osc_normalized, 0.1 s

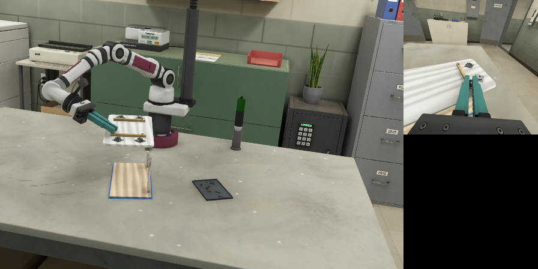R 515 -16 215, 15 92 -35, 99 -17 0, 6. Camera 1778 473 669, -94 -15 -32, -19 98 9

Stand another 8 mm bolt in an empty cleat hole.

[-0.003, 0.000, -0.004, 0.000, 0.000, 0.000, 1.00]
